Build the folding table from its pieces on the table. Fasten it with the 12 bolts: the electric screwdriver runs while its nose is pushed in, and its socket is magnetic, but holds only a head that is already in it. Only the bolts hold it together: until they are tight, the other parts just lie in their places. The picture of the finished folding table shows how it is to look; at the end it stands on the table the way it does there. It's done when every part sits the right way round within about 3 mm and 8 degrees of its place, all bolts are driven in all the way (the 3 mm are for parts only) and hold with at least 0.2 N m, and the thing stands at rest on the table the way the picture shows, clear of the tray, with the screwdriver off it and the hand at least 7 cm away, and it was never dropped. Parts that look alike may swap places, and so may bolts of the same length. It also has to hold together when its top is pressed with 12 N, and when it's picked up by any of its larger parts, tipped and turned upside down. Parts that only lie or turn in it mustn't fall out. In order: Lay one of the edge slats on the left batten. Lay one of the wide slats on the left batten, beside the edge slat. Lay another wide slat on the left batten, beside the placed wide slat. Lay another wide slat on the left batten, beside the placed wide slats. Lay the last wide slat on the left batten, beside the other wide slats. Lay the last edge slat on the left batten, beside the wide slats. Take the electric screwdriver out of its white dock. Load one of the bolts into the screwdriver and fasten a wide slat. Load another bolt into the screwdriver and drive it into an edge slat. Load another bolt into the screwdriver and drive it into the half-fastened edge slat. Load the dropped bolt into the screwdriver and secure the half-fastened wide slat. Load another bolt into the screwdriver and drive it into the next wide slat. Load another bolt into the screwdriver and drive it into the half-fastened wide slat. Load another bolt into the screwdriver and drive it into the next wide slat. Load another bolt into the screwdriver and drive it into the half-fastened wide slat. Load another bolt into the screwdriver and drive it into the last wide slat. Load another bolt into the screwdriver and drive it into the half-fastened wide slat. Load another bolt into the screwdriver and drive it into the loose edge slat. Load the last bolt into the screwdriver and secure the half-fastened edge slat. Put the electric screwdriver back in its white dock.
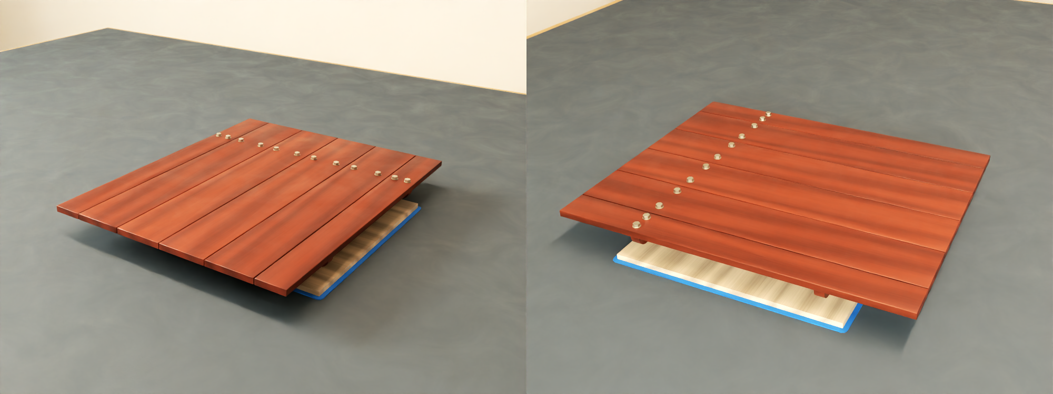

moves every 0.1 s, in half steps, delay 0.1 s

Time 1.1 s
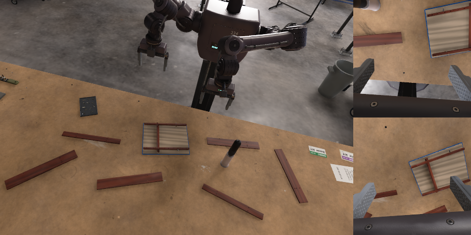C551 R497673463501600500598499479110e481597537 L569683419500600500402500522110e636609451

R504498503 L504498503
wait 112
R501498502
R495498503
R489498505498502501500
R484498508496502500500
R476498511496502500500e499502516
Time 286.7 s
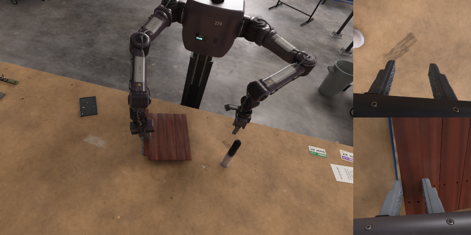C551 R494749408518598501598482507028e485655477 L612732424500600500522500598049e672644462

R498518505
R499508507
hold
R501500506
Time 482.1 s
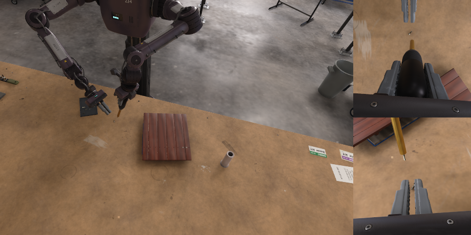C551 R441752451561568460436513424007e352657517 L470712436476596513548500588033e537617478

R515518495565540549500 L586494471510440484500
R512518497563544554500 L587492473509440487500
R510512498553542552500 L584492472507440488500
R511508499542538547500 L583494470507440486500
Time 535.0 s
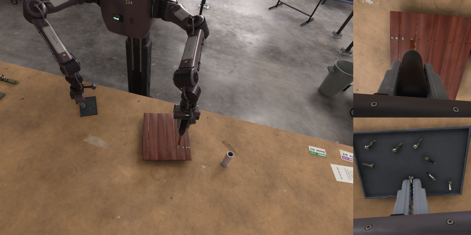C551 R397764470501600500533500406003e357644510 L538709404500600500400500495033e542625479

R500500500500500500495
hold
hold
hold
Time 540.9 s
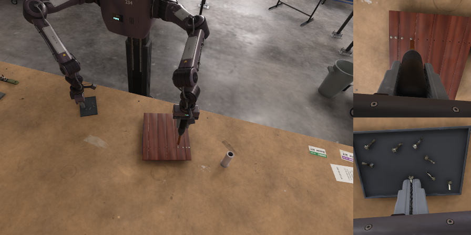C551 R397763470501600500533499405001e356643510 L535709405500600500400500496033e544624479

R541478483488524475500 L427494538503512507500
R562484473484534461500 L416492542504514509500e495492498
R581490466481542449500 L411492542506516508500
R591492459481546440500 L409494542504516509500e486492493
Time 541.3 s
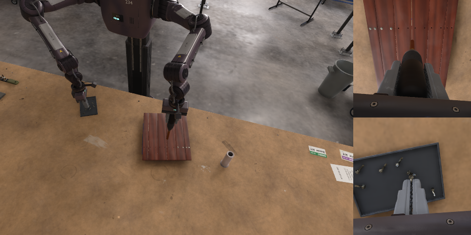C551 R409759465523597487510485402001e349647517 L519708413494600503400494506033e545622480

R597492457486548433500 L408498545505516511500e486490493
R597490457488546428500 L407498546505518511500
R592490461493542428500 L406498544503518512500
R584490463496536431500 L409498541502516510500e475502490
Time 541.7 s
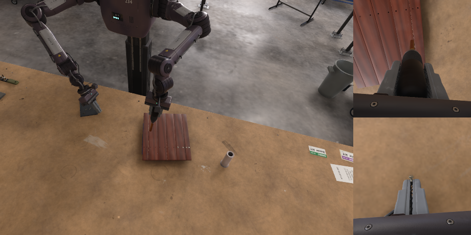C551 R430757455558573465466483408001e347663525 L498709422488599508403486519033e544622480

R569488468497526442500 L410496540502516510500
R546492481499516461500 L409496542503516512500
R524494491499510478500 L409496547503516512500
R511496499498504490500 L411496546501516513500e472504487
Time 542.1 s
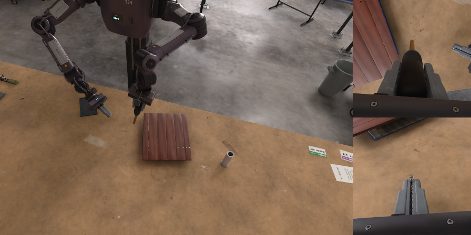C551 R443755449574547452446499416001e352675528 L475709432480597513408477532033e539623477

L417498544501516513500
R499500503500500500500 L427502538502514510500
L442510532502510508500
L458516524500506504500
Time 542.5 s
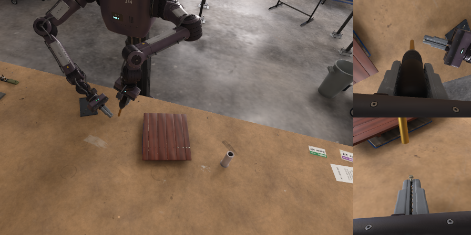C551 R443755449575546452446500416001e352675528 L460710439475595516414470540033e534625475

L473516517499504503500
L486510509
L496506506
R501496502
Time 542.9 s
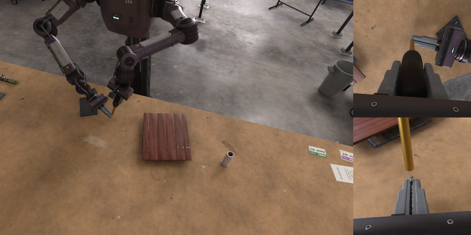C551 R443755449575546452446500416001e352675528 L455713442474595516415469543033e532627474

hold
hold
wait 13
L499498503
L497500504
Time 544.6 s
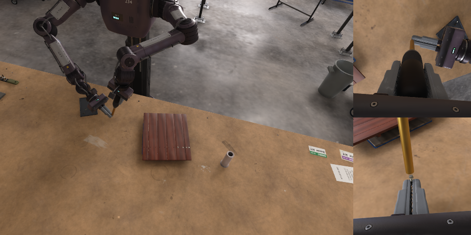C551 R443755449574546452446500416001e352675528 L455714442474595516415469543033e532627474

L497502504
L497502504
L499504503
L500502504
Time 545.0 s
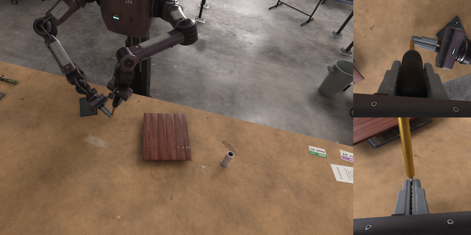C551 R443755449574546452446500416001e352675528 L454715442474595516415469543033e531628474

L501500506
L503500505501504502500
R501496502 L504500503497516504500
L503500501494526505500
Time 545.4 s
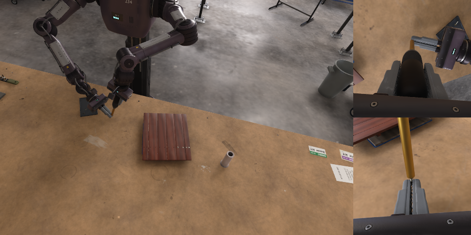C551 R443755449574547452446500416001e352675528 L454715443473595517418468548033e532628474

L502500499491530504500
L499498498491530504500
L496498502491530504500
L495498504491530504500
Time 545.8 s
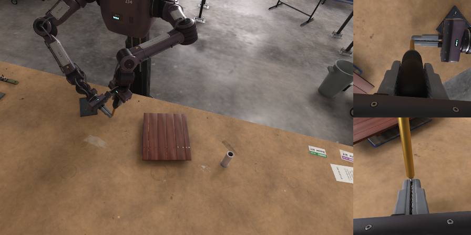C551 R443755449574547452446500416001e352675528 L454716442474595517433469567033e531626474

L495498504490530507500
L498496505490530507500
L499496507492530506500
L501498506493530508500
